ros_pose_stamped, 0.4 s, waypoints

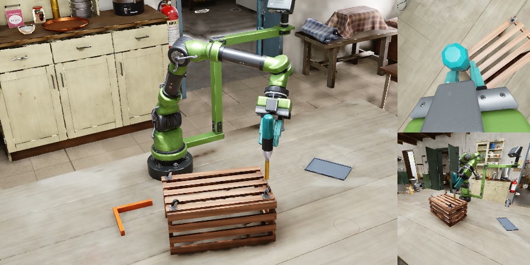R 459 134 302, 42 -43 -80, -71 -70 0, 29. Camera 1514 -548 981, -81 36 -46, 42 90 -4
pose: {position: {x: 0.4588, y: 0.1342, z: 0.3020}, orientation: {x: 0.875, y: -0.366, z: 0.294, w: 0.123}}
gripper: {position: 0.0293}

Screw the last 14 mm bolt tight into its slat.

pose: {position: {x: 0.4583, y: 0.1335, z: 0.2946}, orientation: {x: 0.874, y: -0.365, z: 0.295, w: 0.123}}
gripper: {position: 0.0000}
